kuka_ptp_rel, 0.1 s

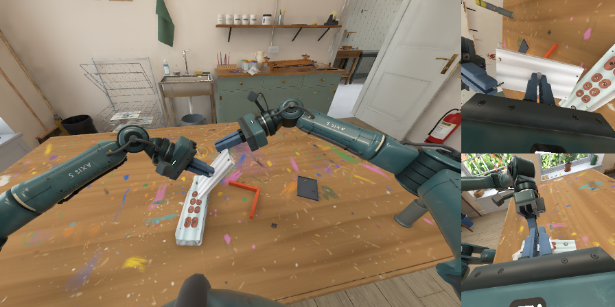R joints 75 47 -70 95 -46 55 -59, 492 -54 1022, 0 92 -39, 100 0 0, 6. L joints 67 33 -65 98 -79 60 -126, 472 -16 948, -1 -79 -62, -1 62 -79, 6. Torso joints 333. Base. Camera 115 -16 1276, 79 -15 -60, -18 -98 0

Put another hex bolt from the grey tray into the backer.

R: GRIP(0.0)
L: GRIP(0.1)
